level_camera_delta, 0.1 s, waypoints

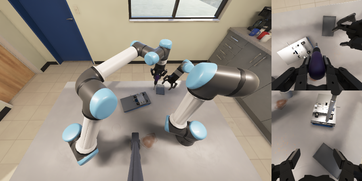R 307 711 589, -56 76 -33, -51 0 86, 85. L 185 554 563, 0 100 1, 99 0 -12, 34. Camera 1616, 0 80 60, 100 0 0

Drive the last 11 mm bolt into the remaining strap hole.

R582445454539500433500 L420518409500487499491
